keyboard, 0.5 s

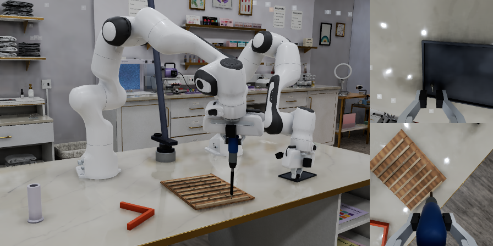R 169 280 1257, 10 94 34, 96 0 -29, 34. L 473 486 1526, -12 99 -11, 73 16 67, 13. Camera 509, 0 17 98, 100 -1 0

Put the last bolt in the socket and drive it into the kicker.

R> x34 L> f3 x4
